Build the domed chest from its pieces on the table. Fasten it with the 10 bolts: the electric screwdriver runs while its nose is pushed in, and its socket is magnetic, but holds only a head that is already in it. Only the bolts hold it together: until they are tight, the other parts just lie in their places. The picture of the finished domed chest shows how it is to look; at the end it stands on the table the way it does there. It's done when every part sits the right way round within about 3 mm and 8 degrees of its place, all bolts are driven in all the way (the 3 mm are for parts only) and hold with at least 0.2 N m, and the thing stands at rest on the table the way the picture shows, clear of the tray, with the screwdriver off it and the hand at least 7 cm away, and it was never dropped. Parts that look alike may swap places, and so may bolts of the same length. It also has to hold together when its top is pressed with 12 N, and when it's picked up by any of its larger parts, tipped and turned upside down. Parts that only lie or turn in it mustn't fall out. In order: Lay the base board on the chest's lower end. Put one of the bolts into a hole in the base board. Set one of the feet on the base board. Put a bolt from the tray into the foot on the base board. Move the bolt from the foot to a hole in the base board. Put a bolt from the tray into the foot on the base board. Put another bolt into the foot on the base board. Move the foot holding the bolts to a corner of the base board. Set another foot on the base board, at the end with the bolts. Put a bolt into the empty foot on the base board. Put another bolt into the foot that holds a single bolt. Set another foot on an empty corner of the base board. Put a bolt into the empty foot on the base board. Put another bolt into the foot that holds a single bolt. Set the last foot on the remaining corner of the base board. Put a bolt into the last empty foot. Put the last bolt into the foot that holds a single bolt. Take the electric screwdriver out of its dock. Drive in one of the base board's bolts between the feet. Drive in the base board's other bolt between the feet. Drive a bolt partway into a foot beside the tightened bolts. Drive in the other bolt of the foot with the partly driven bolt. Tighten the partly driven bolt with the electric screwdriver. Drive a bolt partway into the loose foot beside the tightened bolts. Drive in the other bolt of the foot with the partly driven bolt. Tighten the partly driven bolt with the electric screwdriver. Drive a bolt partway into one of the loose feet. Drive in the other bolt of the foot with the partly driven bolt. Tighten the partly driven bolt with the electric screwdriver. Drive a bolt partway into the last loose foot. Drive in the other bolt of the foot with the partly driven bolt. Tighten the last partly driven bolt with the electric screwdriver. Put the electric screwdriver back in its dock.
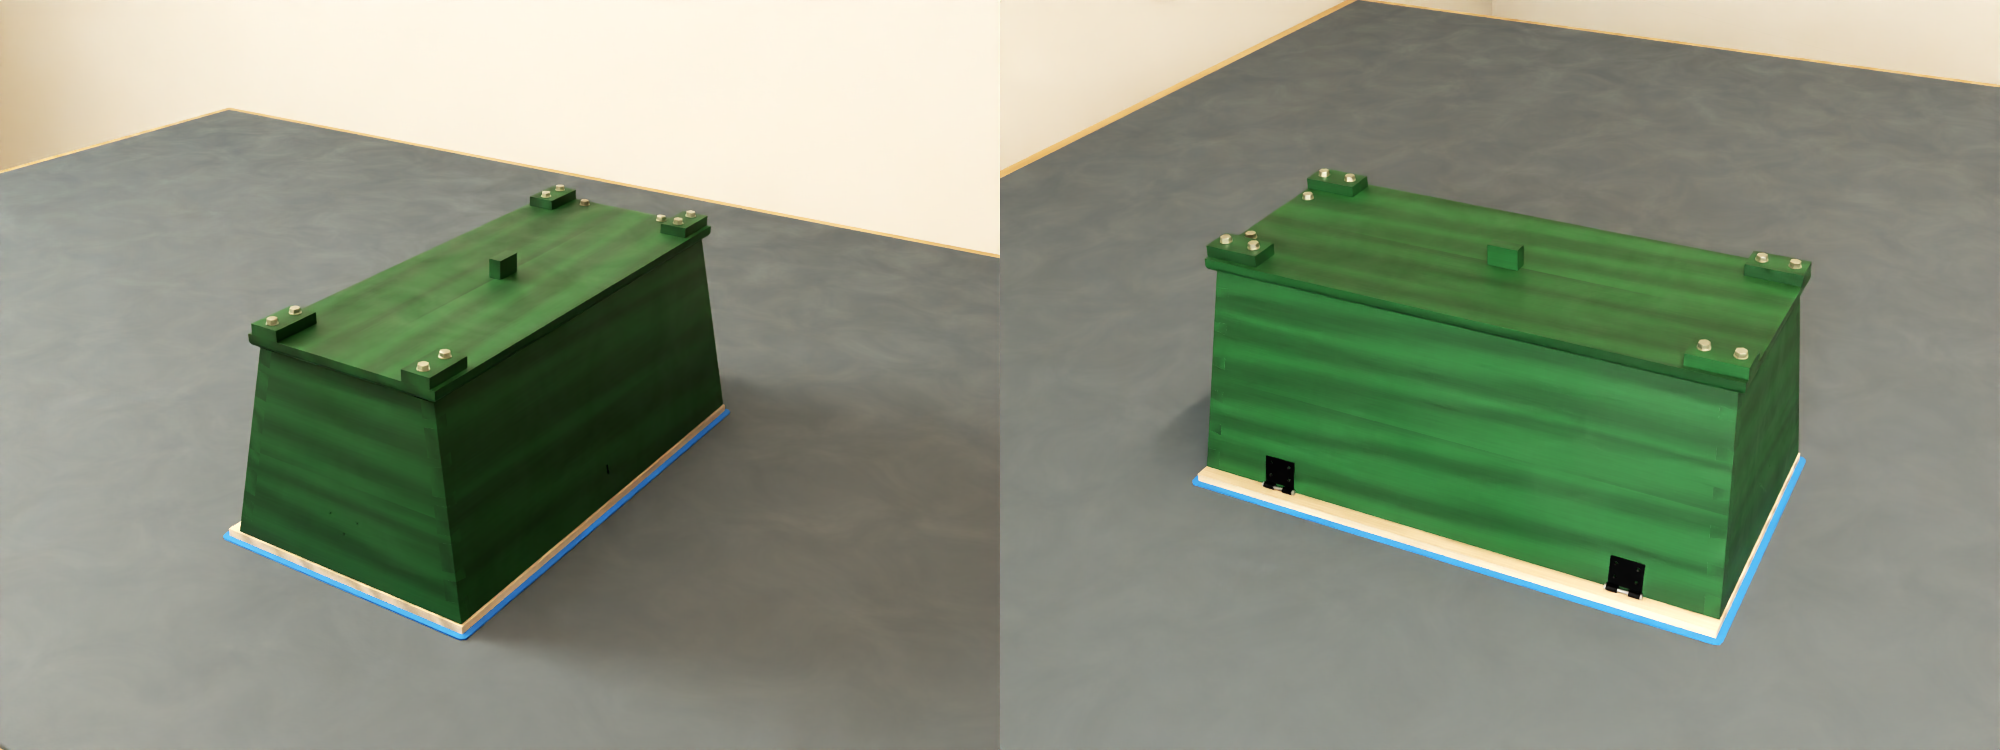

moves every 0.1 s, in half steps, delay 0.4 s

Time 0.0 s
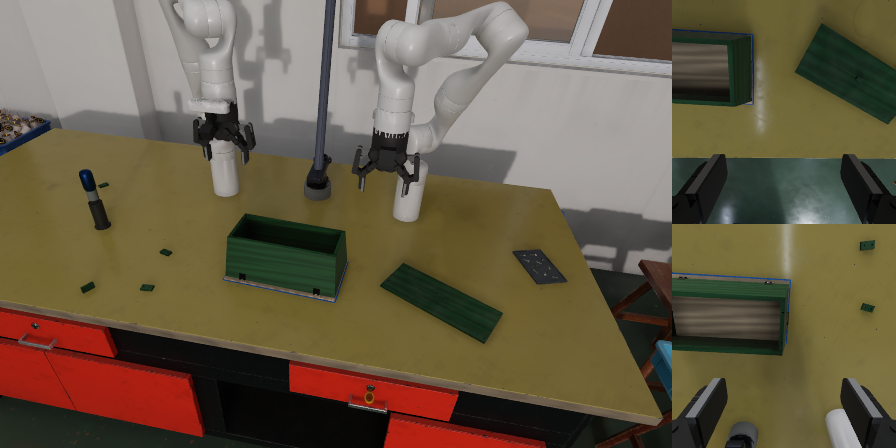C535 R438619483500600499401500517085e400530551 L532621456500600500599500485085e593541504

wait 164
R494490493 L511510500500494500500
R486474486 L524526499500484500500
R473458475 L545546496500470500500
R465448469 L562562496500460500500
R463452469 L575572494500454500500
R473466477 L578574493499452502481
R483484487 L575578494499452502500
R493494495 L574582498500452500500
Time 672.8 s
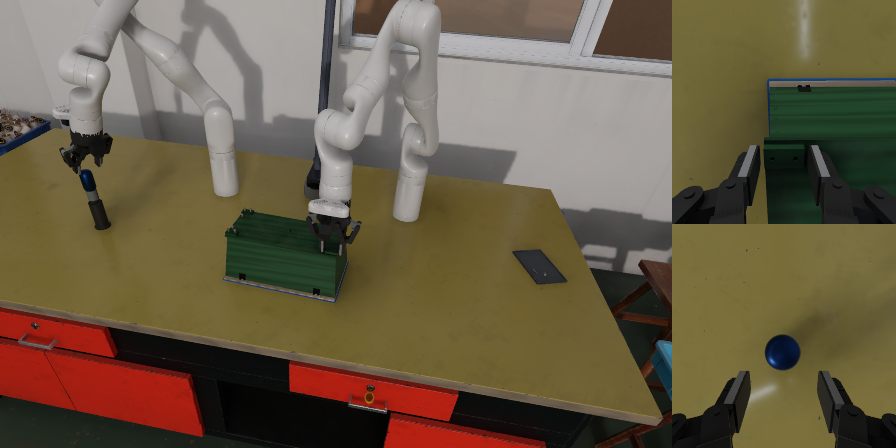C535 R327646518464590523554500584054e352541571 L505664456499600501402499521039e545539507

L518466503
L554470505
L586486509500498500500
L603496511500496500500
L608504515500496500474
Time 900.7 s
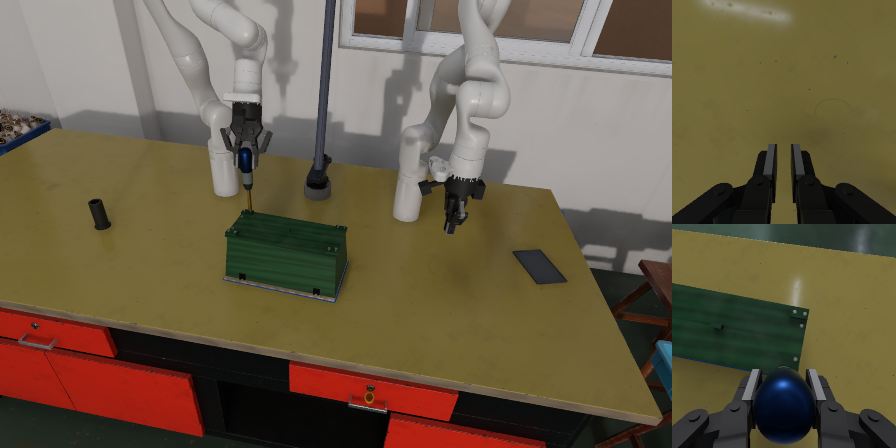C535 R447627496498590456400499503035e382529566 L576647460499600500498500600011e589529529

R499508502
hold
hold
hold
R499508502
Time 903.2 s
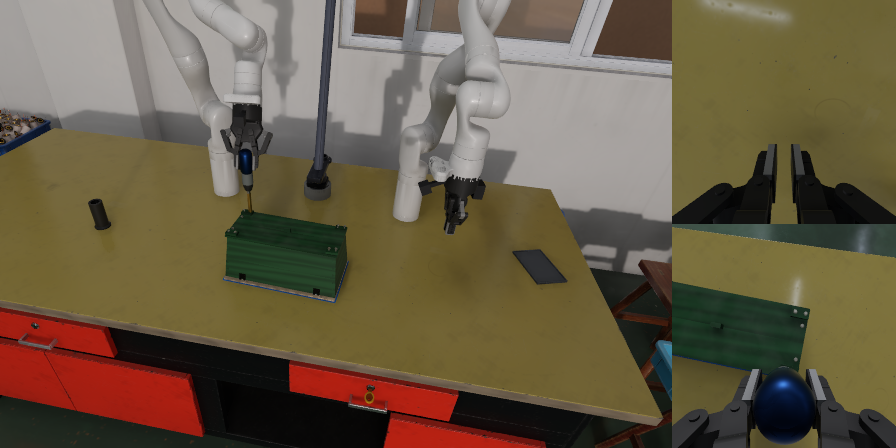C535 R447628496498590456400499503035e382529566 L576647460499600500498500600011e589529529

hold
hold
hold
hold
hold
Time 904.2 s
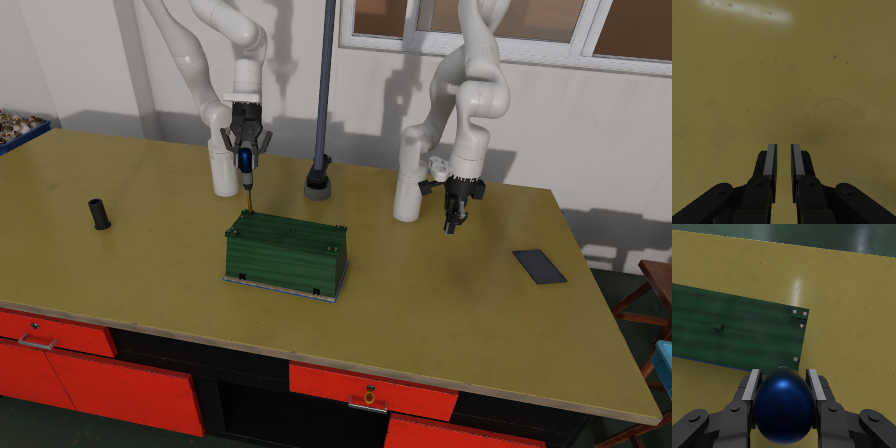C535 R447627496498590456400500503035e382529566 L576647460499600500498500600011e589529529

hold
hold
hold
hold
R499498502
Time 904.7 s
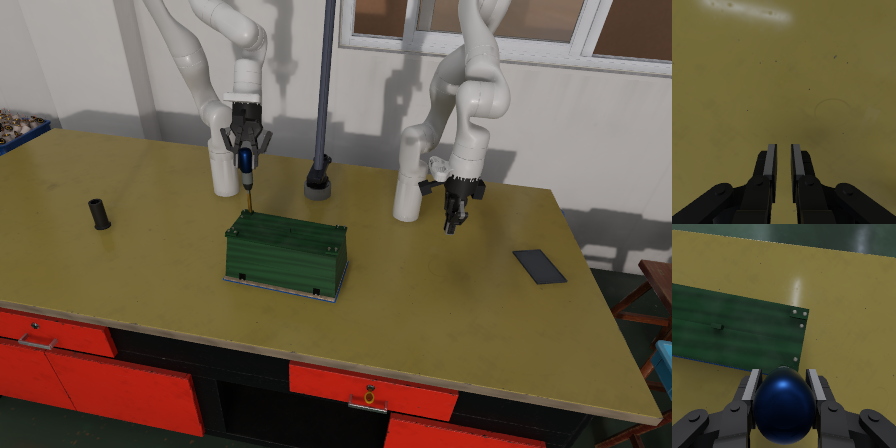C535 R447627496498590456400500503035e382529566 L576647460499600500498500600011e589529529

R497482501
R495464502
R484460502
R474472505
R480486503
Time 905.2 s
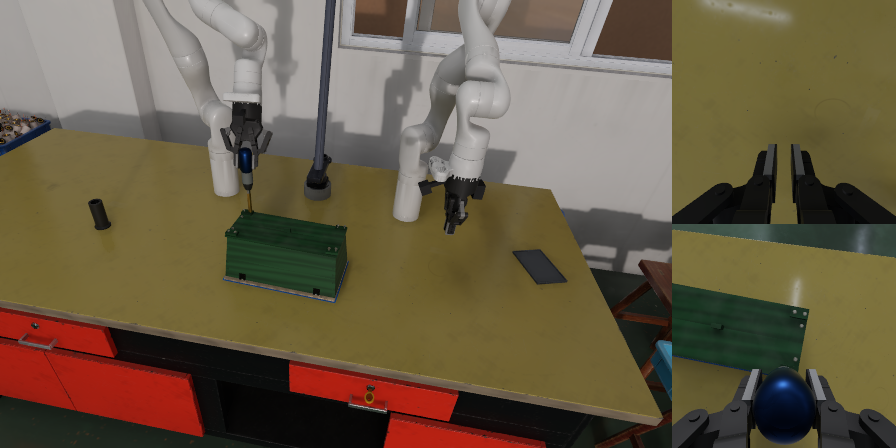C535 R447627496498590456400500503035e382529566 L576647460499600500498500600011e589529529

R491496501
hold
hold
hold
hold
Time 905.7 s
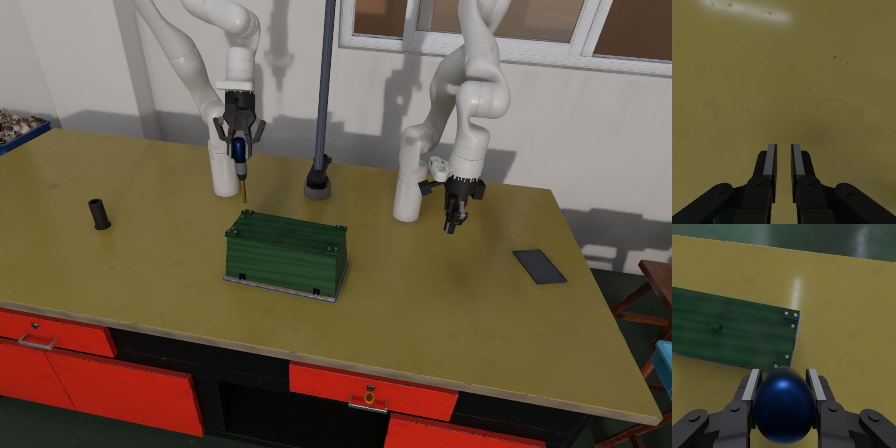C535 R443621497499590457400500503035e374531566 L576647460499600500498500600011e589529529

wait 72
R500504500
R499514502
R497520501
R500518500
R500512500
R502504501
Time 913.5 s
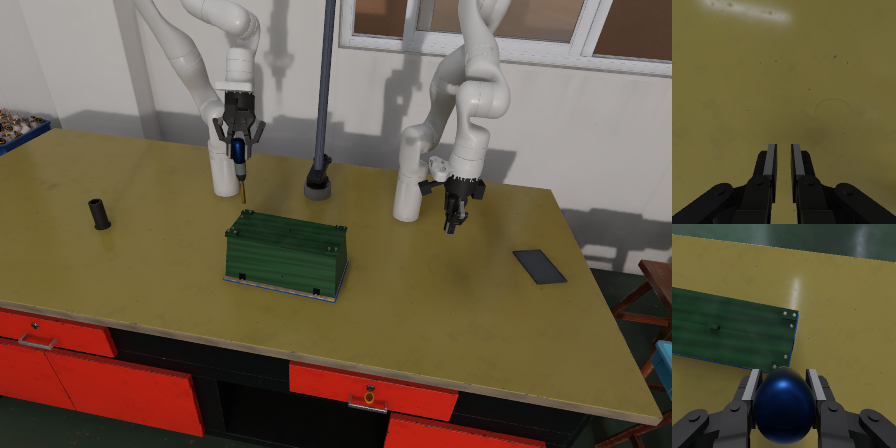C535 R442622497498590457400500503035e375531566 L576647460499600500498500600011e589529529

R499502502
hold
R500502500
hold
R500502500
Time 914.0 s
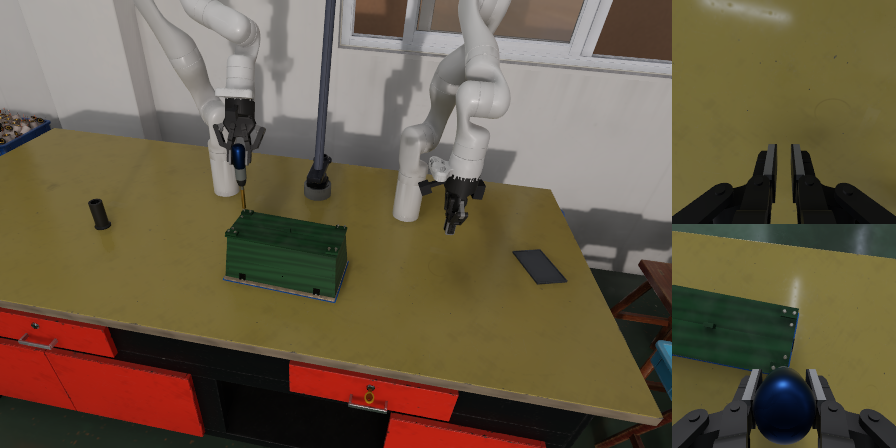C535 R442625497498590457400500503035e375531566 L576647460499600500498500600011e589529529

hold
R500502500
hold
R500502500
hold
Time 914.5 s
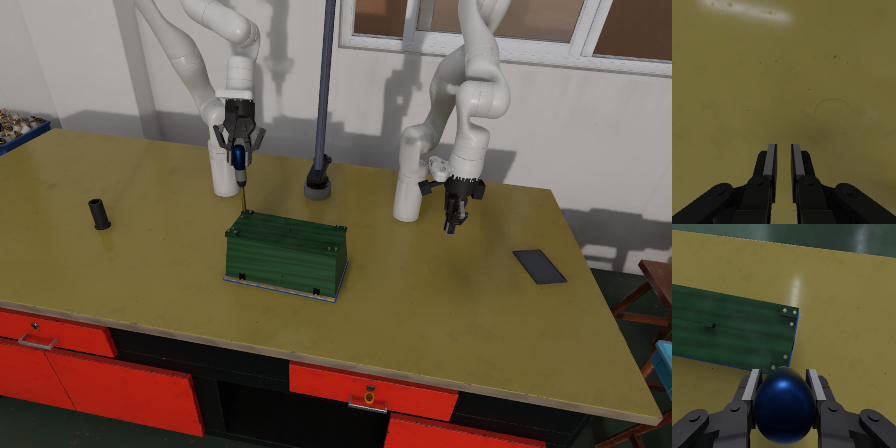C535 R442626497498590457400500503035e375531566 L576647460499600500498500600011e589529529

hold
R500498500
hold
hold
hold
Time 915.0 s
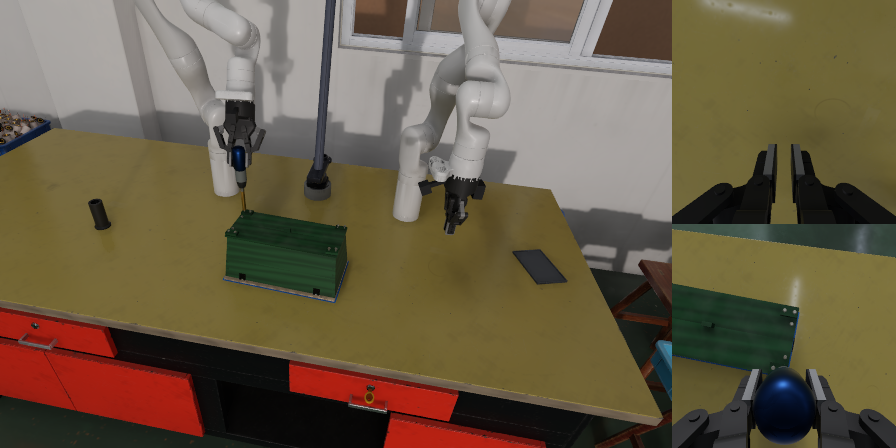C535 R442627497498590457400500503035e376531566 L576647460499600500498500600011e589529529

hold
hold
hold
hold
hold
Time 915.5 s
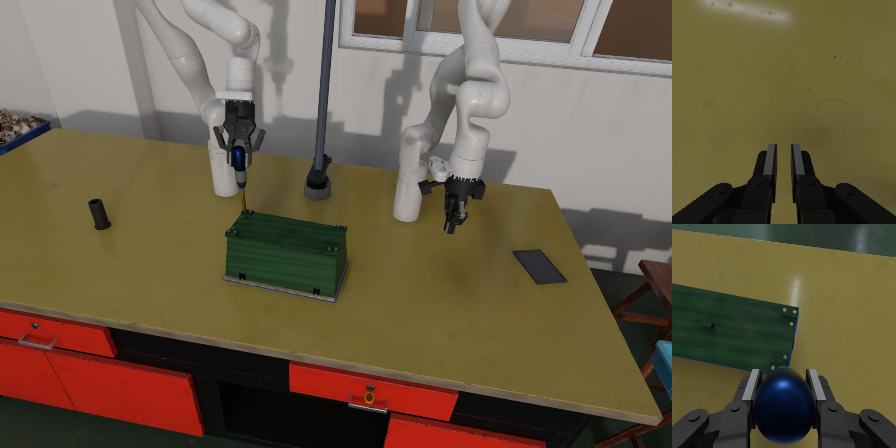C535 R442627497498590457400500503035e376531566 L576647460499600500498500600011e589529529

hold
hold
R500500500
R500502500
R499506502
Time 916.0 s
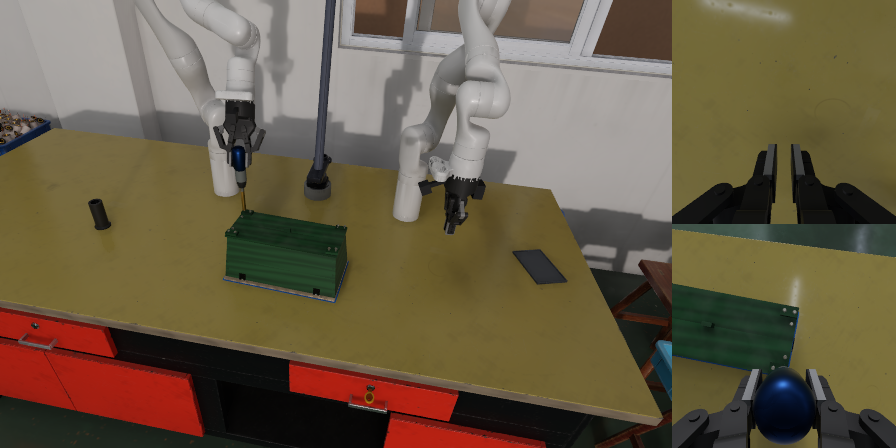C535 R442627497498590457400500503035e376531566 L576647460499600500498500600011e589529529

R499508502
R499510502
Re505498504
hold
R497508501
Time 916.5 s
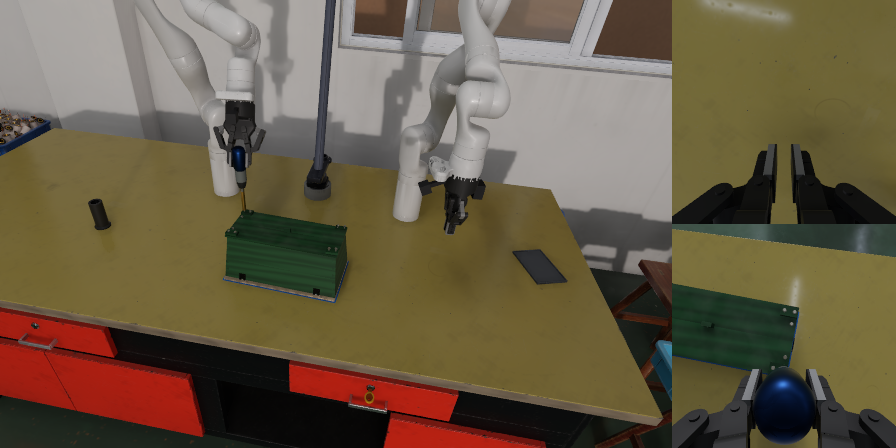C535 R442627497498590456400500503035e376531566 L576647460499600500498500600011e589529529

hold
hold
hold
hold
hold
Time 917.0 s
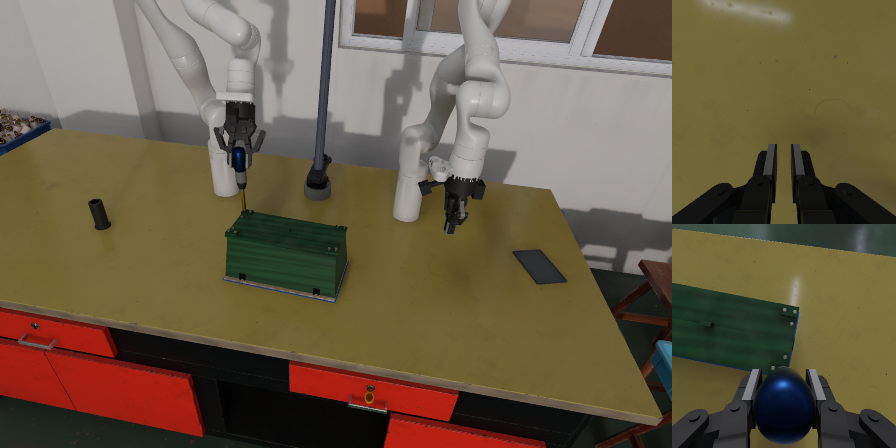C535 R442628497498590456400500503035e377530566 L576647460499600500498500600011e589529529

hold
hold
hold
R499508502
hold
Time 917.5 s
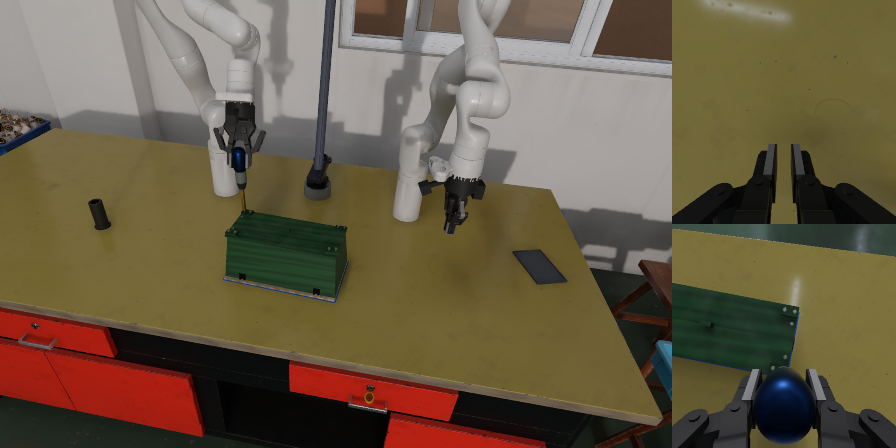C535 R442628497498590457400500503035e376530566 L576647460499600500498500600011e589529529

hold
hold
hold
hold
hold
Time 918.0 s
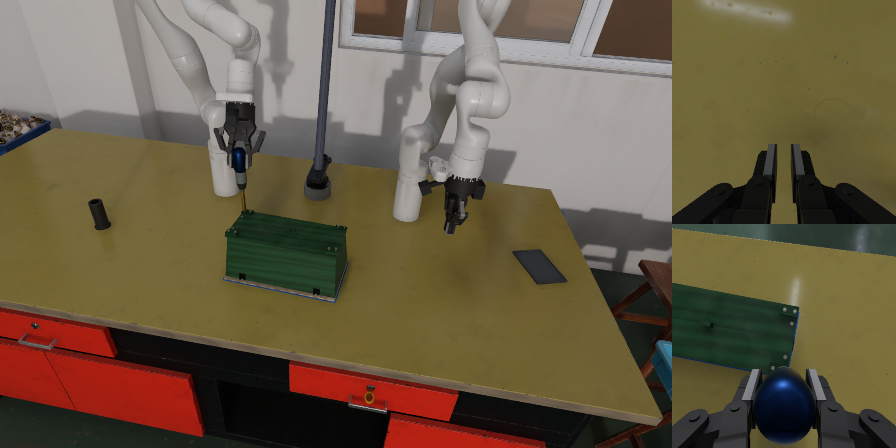C535 R442628497498590456400500503035e377530566 L576647460499600500498500600011e589529529

R500508500
hold
R499508502
hold
hold
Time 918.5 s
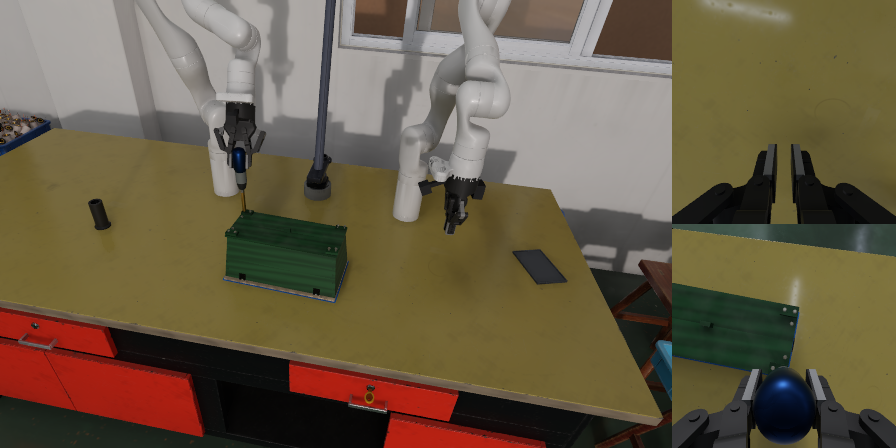C535 R442628497498590456400499503035e377530566 L576647460499600500498500600011e589529529

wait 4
R497502501
R497498501
R497496501
hold
hold
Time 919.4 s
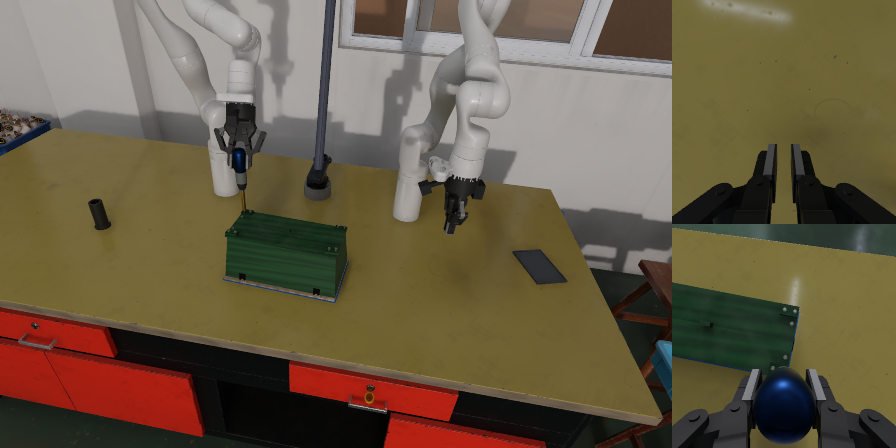C535 R442628497498590456400499503035e377530566 L576647460499600500498500600011e589529529

hold
hold
hold
hold
hold
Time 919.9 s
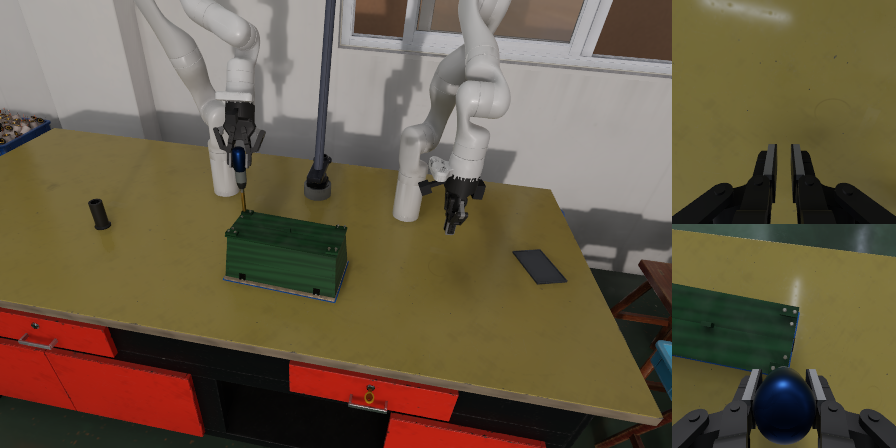C535 R442627497499590456400500503035e376531566 L576647460499600500498500600011e589529529

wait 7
R500494500
R503478499
R515464495
R545466489
R566480484
R571486482
R563490486
R561490487
R563490488e534508445
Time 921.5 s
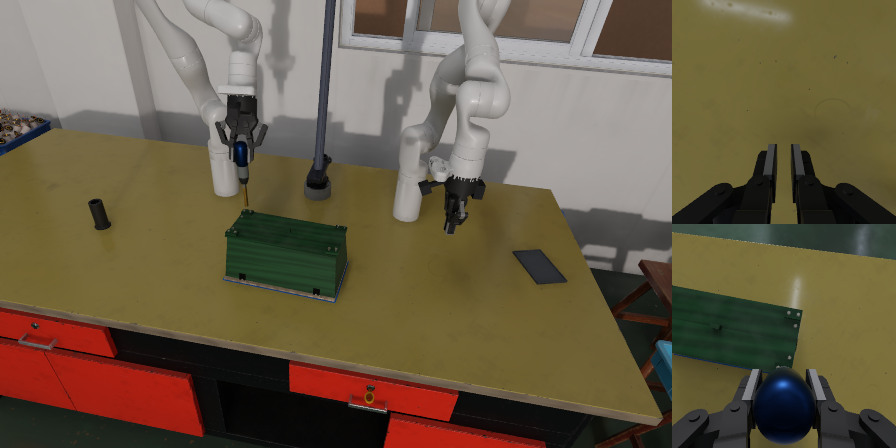C535 R448622496498590457400500503035e384529565 L576647460499600500498500600011e589529529

R567490483
R570490480
R580490477
R591494475
R599496476
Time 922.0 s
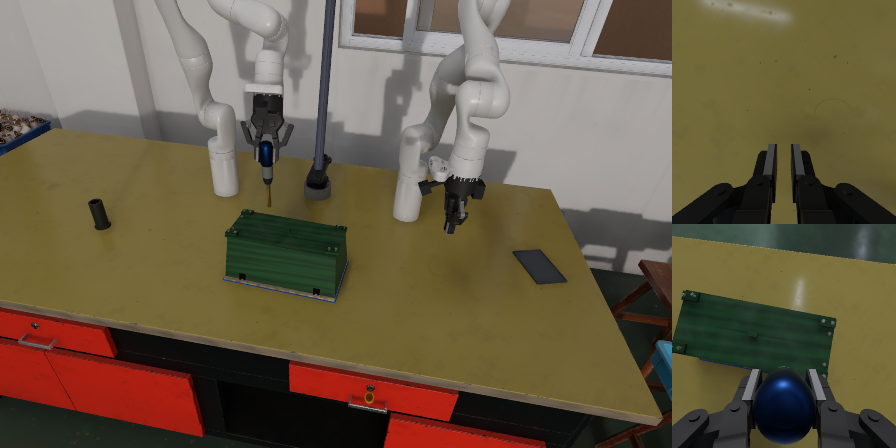C535 R462620493498590457400499503035e394528558 L576647460499600500498500600011e589529529

R602496479
R601498481
R599500482
R584500483e575538460
R563500488
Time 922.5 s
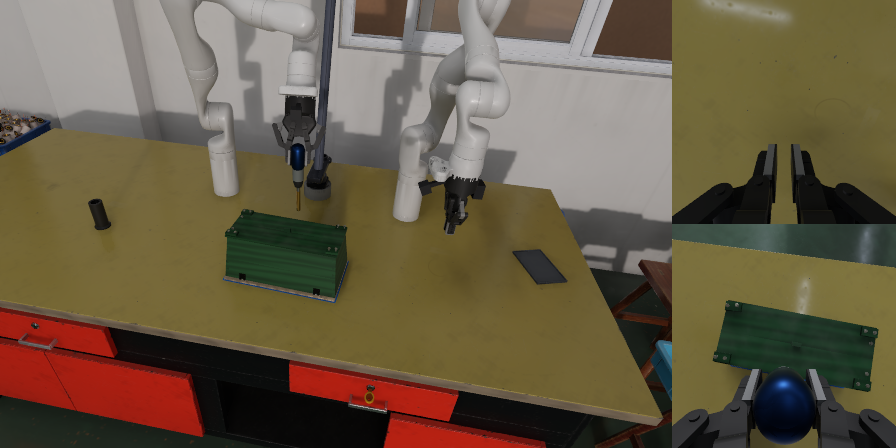C535 R484619487498590457400499503035e409535538 L576647460499600500498500600011e589529529

R537502493
R517502496
R503502499
R498502499
hold
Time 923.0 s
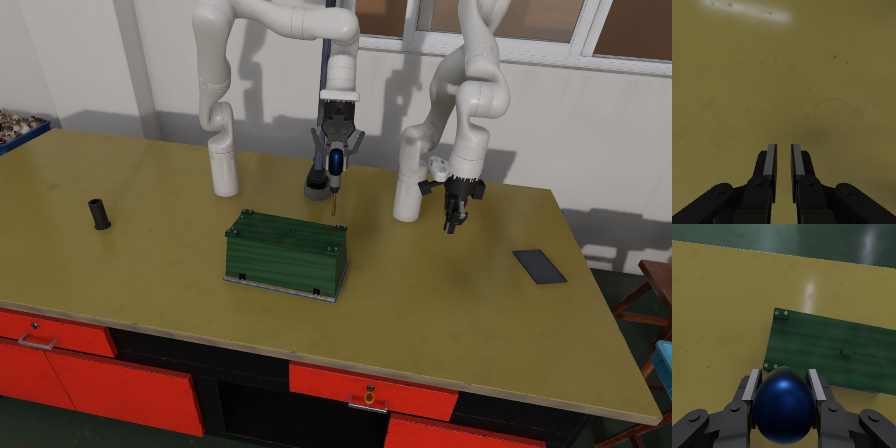C535 R508619482498590457400499503035e432545526 L576647460499600500498500600011e589529529

R500498500
hold
hold
R499500502
hold
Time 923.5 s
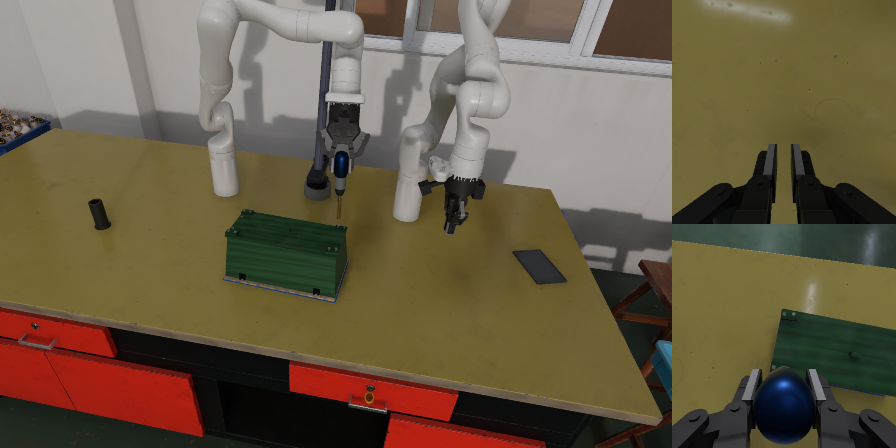C535 R509620482498590457400500503035e432545526 L576647460499600500498500600011e589529529

hold
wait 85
R501506498
R501514498
R501520498
R500518500
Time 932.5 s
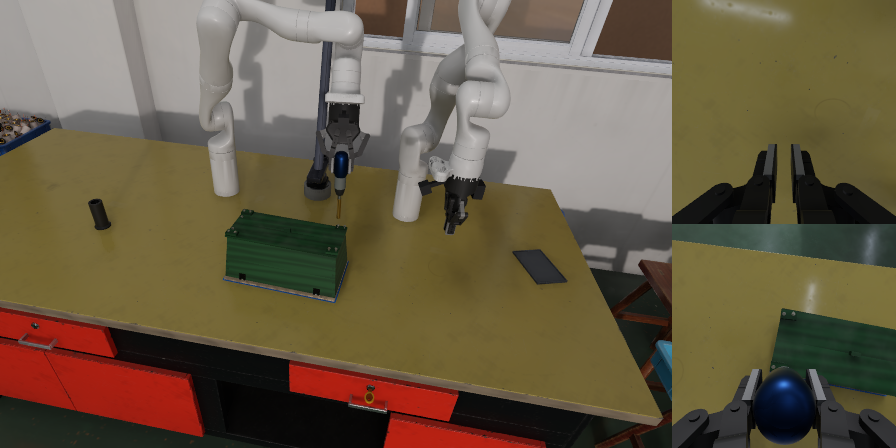C535 R509620482498590457400500503035e432545526 L576647460499600500498500600011e589529529

R499514502
hold
R500502500
hold
R500502500
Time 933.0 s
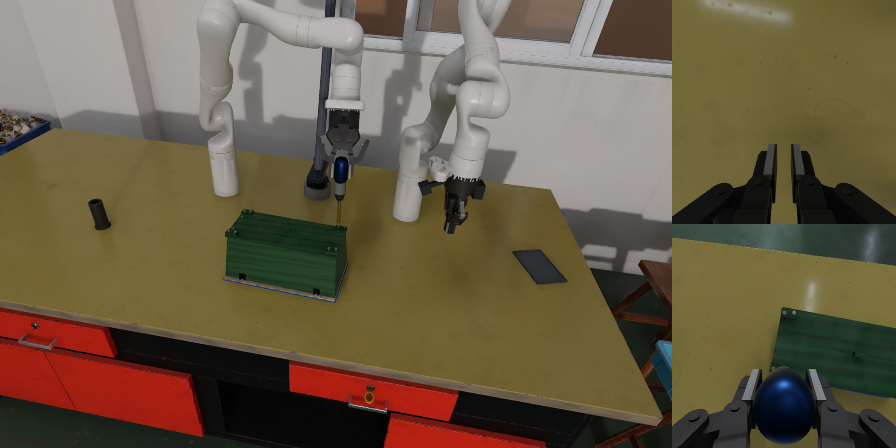C535 R509624482498590457400500503035e432546525 L576647460499600500498500600011e589529529

R502502501
R502502501
hold
R499500502
hold
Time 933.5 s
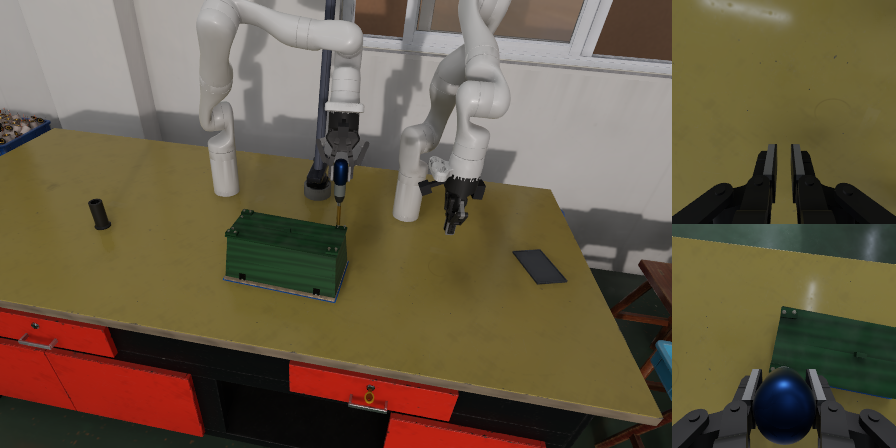C535 R509625481498590457400500503035e432546525 L576647460499600500498500600011e589529529

hold
R498498499
hold
hold
R500498500500488500500
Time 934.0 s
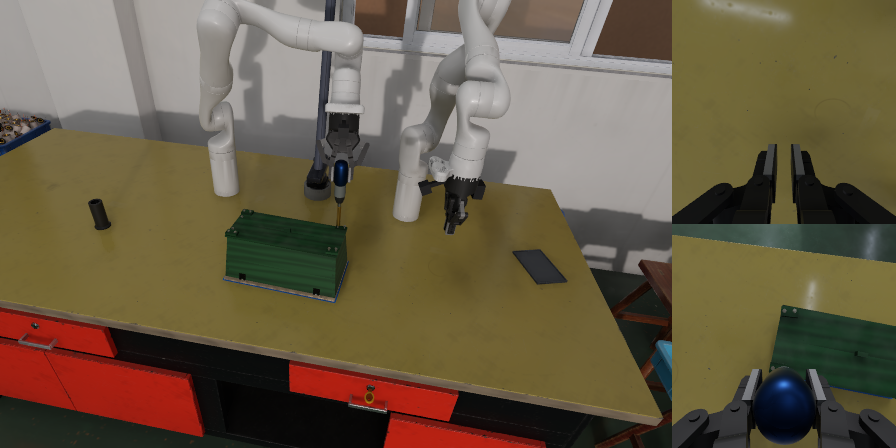C535 R509626482498590457400500503035e432546524 L576647460499600500498500600011e589529529

R500498500500472500500
R500498500500462500500
R500498500500460500500
R500498500500460500500
R500500500500460500500
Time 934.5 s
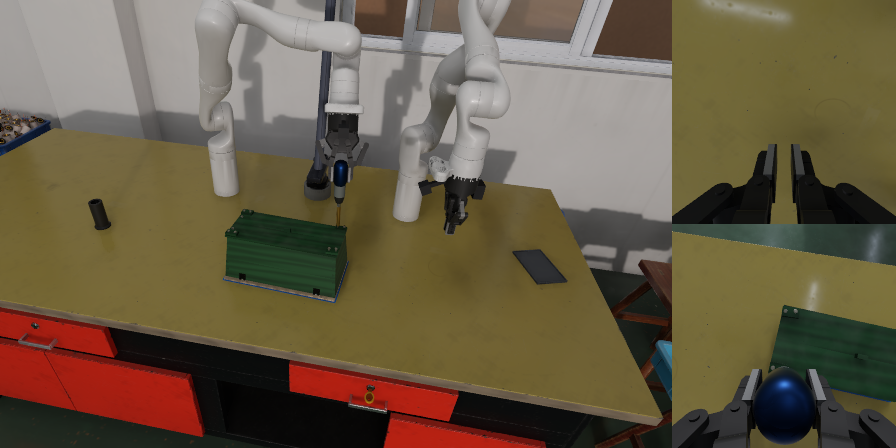C535 R509626482502590457400500494035e429545524 L576647460499600500498500600011e589529529

R500500500500460500500
R502500501500462500500e458514475
R500500500503488499500
R500500500503518499500
R500500500500536500500
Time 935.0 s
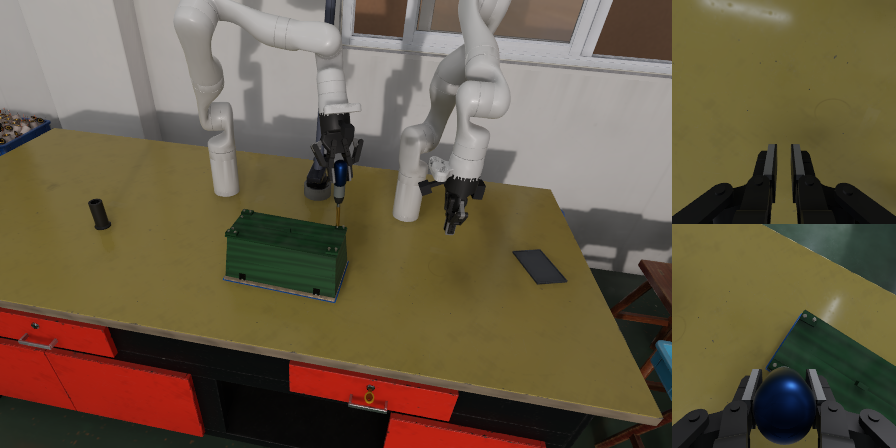C535 R509626482516590459408499462035e419545523 L576647460499600500498500600011e589529529

R501498503499540502500
R499498502499540502500
R500498500500540500500
R498498499500540500500
R497498501500538500500
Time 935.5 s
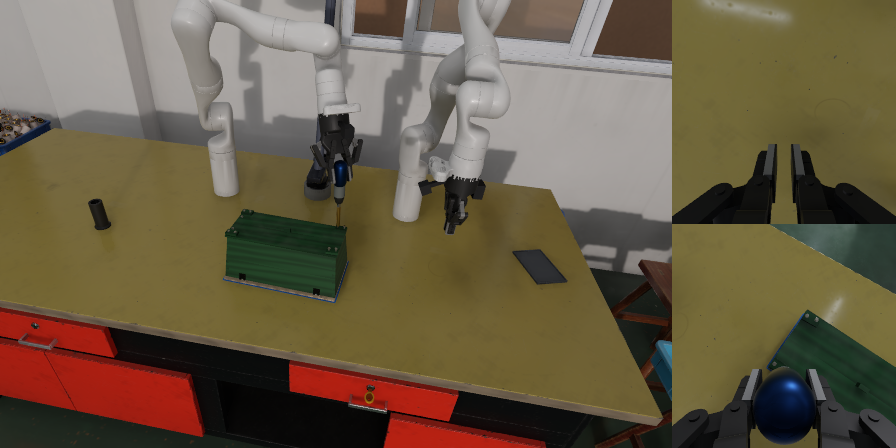C535 R509626482513590459404500470035e421545522 L576647460499600500498500600011e589529529

R499498502500538500500
R499498502499540502500
R500500500499540502500
R500500500498540499500
R498500499500540500500
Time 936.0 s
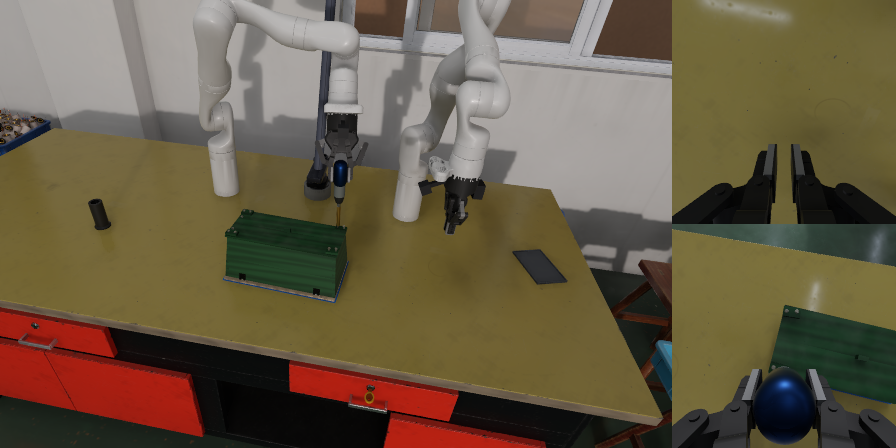C535 R508626482498590457400500505035e432546525 L576647460499600500498500600011e589529529

R499500502500538500500
R499500502500538500500
R500500500500538500500
R500500500500526500500
hold
